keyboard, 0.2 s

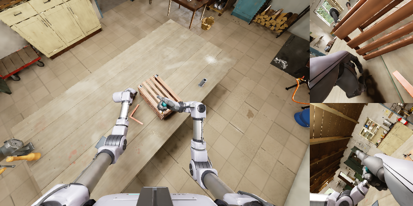R 6 528 158, -78 -12 -61, -61 -11 79, 0, tips 68 94 80, 21 32 66, 5 29 60, -10 27 56, -27 38 70. L -194 847 385, -6 100 3, -49 -1 -87, 1, tips 16 -35 108, 22 -58 109, 5 -44 74, -11 -40 66, -27 -38 60. Base. Head 0 69. Camera 869, 0 93 36, 100 0 0

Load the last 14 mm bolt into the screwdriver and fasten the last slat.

R> r5
